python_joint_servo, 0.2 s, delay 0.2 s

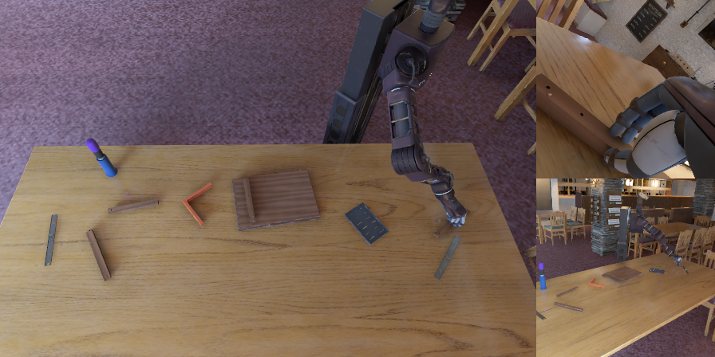R joints 69 49 -120 100 -7 -61 121, 520 -232 20, 32 -7 -95, 93 -19 33, 12, tips 13 25 104, 20 48 106, 5 51 105, -8 35 51, -18 34 46. Torso joints 680. Base. Camera 360 -1122 1180, -35 39 -85, 72 69 2
arm.servo_j([1.197, 0.847, -2.092, 1.752, -0.120, -1.063, 2.107])
arm.gripper.move(0.012)
arm.move_thumb(0.013, 0.025, 0.104)
arm.move_index(0.020, 0.048, 0.106)
arm.move_middle(0.005, 0.051, 0.105)
arm.move_ring(-0.008, 0.035, 0.051)
arm.move_little(-0.018, 0.034, 0.046)
torso.move(0.680)
base.move(0.000, 0.000, 0.000)

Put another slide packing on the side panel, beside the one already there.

arm.servo_j([1.335, 0.830, -2.155, 1.704, 0.207, -0.889, 1.950])
arm.gripper.move(0.000)
arm.move_thumb(0.014, 0.029, 0.103)
arm.move_index(0.020, 0.045, 0.104)
arm.move_middle(0.005, 0.049, 0.104)
arm.move_ring(-0.008, 0.035, 0.050)
arm.move_little(-0.017, 0.034, 0.046)
torso.move(0.678)
